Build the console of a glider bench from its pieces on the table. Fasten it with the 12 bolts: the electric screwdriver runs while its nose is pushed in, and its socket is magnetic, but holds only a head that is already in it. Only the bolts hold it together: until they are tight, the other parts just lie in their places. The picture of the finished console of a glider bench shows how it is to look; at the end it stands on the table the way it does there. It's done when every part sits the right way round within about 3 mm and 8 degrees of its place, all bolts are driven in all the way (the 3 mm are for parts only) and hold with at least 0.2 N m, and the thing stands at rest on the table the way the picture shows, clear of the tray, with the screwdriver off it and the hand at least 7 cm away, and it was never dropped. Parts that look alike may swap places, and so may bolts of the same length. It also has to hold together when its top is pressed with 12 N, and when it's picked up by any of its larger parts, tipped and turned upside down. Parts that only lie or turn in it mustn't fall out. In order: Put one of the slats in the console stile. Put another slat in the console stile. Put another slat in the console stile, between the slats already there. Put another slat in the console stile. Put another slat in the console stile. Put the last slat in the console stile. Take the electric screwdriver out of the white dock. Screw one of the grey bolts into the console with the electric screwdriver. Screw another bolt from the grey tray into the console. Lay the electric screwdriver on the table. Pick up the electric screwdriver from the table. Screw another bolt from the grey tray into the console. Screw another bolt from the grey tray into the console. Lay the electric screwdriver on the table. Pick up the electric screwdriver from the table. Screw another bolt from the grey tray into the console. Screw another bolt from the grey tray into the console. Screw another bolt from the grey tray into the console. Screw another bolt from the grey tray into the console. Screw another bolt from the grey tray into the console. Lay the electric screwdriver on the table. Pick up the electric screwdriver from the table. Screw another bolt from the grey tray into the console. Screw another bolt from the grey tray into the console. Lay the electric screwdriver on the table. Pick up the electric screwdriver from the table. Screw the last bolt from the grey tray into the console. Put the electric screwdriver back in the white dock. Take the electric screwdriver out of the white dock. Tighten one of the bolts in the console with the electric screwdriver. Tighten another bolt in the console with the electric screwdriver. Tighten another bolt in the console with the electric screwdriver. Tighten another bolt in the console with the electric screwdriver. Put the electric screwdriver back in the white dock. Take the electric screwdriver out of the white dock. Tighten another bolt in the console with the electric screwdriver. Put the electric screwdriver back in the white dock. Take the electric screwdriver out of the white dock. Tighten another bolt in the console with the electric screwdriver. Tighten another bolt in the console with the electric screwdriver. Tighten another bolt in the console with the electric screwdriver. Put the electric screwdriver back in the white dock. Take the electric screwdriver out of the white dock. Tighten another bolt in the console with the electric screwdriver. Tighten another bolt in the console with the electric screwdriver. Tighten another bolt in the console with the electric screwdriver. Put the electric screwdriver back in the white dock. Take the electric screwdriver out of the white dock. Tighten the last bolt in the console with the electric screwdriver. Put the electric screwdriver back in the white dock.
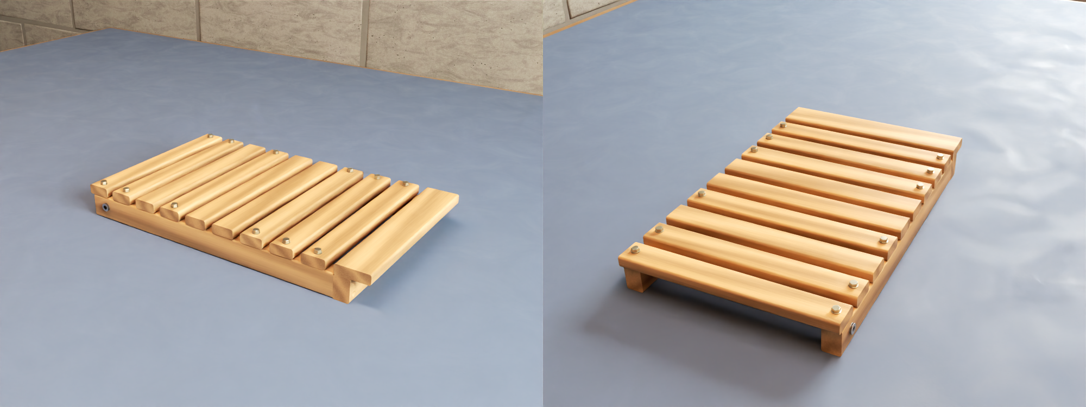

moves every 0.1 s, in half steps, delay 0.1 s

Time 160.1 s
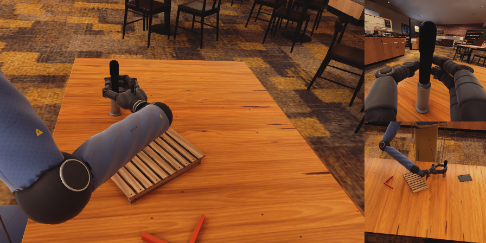C536 R451641502440500580580500560023t500477675i515523677m485522677e456598336

R496474500e506490493
R496468502
R498464501
R497466499
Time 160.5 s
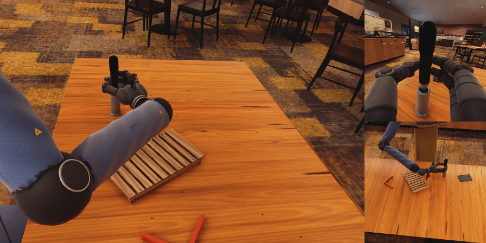C536 R451635502440500580580500560023t500477675i515523677m485522677e457597335

R496470500
R498476501
R499482503
hold
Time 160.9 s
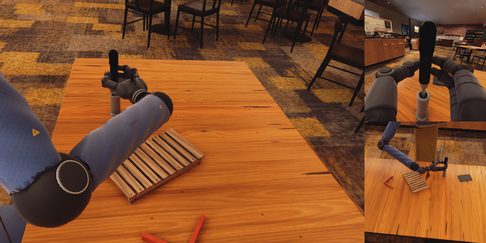C536 R451630501440500580580500560023t500477675i515523677m485522677e457596333

hold
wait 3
R496494500
R497478499
R498458501
